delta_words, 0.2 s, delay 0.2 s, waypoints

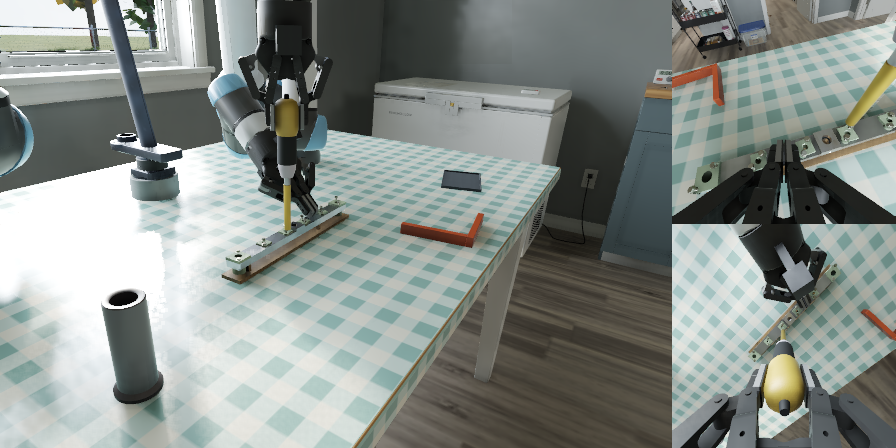R -70 112 682, 1 100 0, 98 -1 21, 36. L -45 287 771, 59 63 -51, -72 11 -69, 2. Camera 342, 1 39 92, 100 -3 0

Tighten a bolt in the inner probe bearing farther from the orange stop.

R left 2 down 5 tipaway 0 close 11 L right 2 down 5 near 1 tipaway 0 open 4
